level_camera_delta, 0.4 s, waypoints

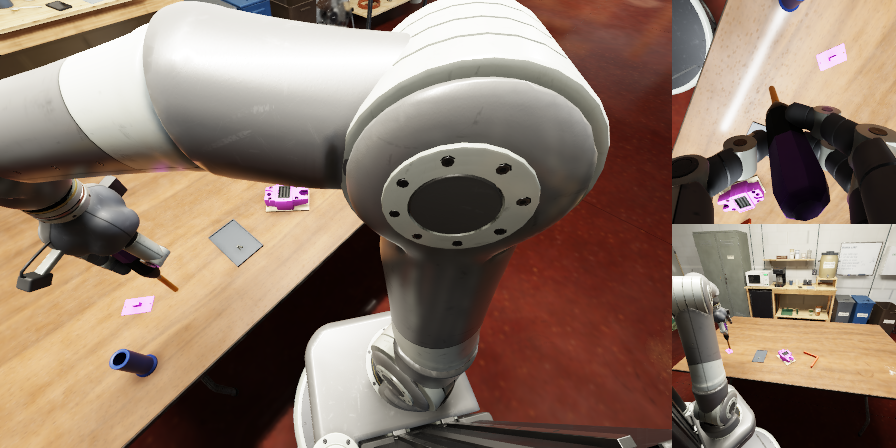R -355 435 234, -12 98 13, -95 -15 28, 22, tips 0 -23 173, 30 10 175, 0 22 179, -30 99 175. Base. Camera 722, 0 82 57, 100 0 0

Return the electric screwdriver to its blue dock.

R417503372500500501485t500521491i500489495m500478492r500500500 B500500500
